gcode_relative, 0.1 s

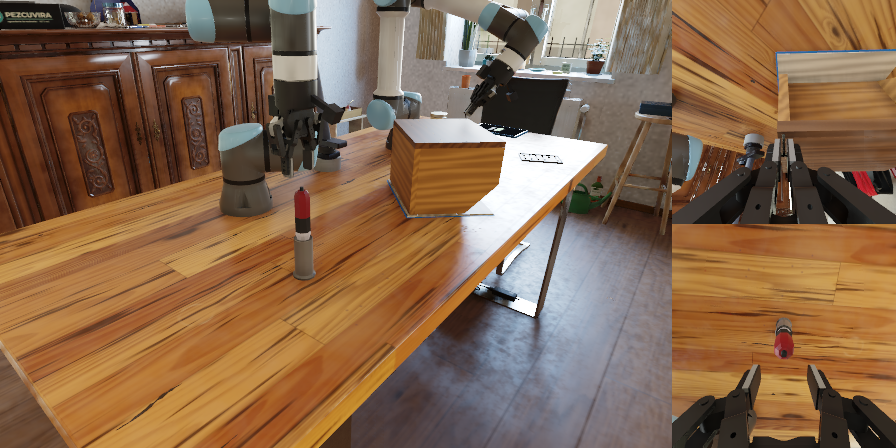R 432 -576 246, 0 0 -100, 7 -100 0, 52. L 431 195 240, -40 -39 -83, 69 -73 1, 6. Camera 989 -1130 489, -58 69 -43, 76 64 1

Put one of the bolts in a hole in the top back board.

T2 G91 G1 X-0.3 Y-0.4 Z0.5 A0.0 B0.0 C0.0 S0.3
